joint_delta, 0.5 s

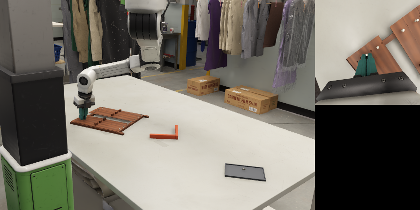R joints -42 61 -100 76 -126 62 38, 349 540 27, 0 26 -97, 100 -1 0, 6. Torso joints 502. Base. Camera -409 -952 644, 61 72 -32, 77 -64 3

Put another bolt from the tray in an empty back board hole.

R500500500499500500500515 B500500500
